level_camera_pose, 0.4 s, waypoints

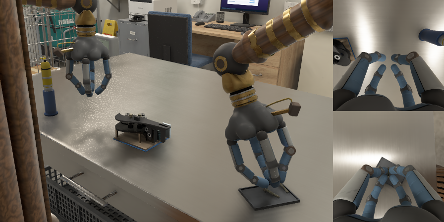R 243 442 692, 34 88 -33, -94 33 -8, 15, tips 0 -17 178, 17 0 178, 0 18 178, -17 0 178. L -251 381 1130, 0 100 0, -100 0 -8, 29, tips 0 24 179, 24 0 179, 0 -24 179, -23 1 179. Base. Camera 488, 0 37 93, 100 -1 0
R561611423534588467406533492015t500500500i500500500m500500500r500500500 L437595533500600500400500492029t500500500i500500500m500500500r500500500 B500500500

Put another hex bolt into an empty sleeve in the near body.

R561611424531588464405530490016t500499500i501500501m500499501r500500501 L437595533500600500400500492028
